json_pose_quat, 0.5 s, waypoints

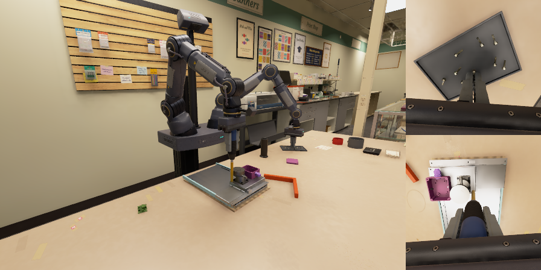R 522 -204 946, 0 0 -100, 10 -99 0, 32. L 414 502 775, -1 3 -100, -99 -14 1, 2. Base. Camera 990 -696 1163, -78 58 -24, 61 79 -4
{"right": {"position": [0.522, -0.204, 0.946], "rotation": [0.000, 0.999, 0.051, -0.001], "gripper": 0.032}, "left": {"position": [0.414, 0.502, 0.775], "rotation": [0.008, -0.755, 0.655, 0.017], "gripper": 0.002}, "base": [0.000, 0.000, 0.000]}

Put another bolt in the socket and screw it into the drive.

{"right": {"position": [0.520, -0.171, 1.012], "rotation": [0.001, 0.999, 0.049, 0.001], "gripper": 0.022}, "left": {"position": [0.441, 0.408, 0.827], "rotation": [-0.047, -0.716, 0.696, -0.036], "gripper": 0.000}}
